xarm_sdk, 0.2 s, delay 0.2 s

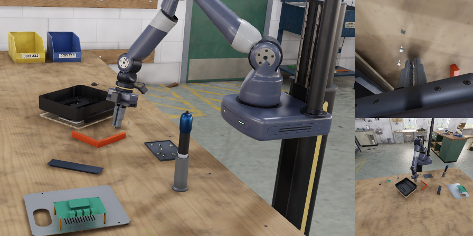R 509 -223 20, 21 12 -97, -49 87 0, 6. Base. Camera 1024 1420 664, -39 -86 -33, -92 39 8
arm.set_servo_cartesian([509.0, -223.5, 20.3, -180.0, 14.3, -150.4])
arm.set_gripper_position(48)
base.move(0.0, 0.0, 0.0)

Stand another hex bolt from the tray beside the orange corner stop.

arm.set_servo_cartesian([508.8, -223.8, 16.7, -179.9, 14.3, -150.4])
arm.set_gripper_position(28)
base.move(0.0, 0.1, 0.0)
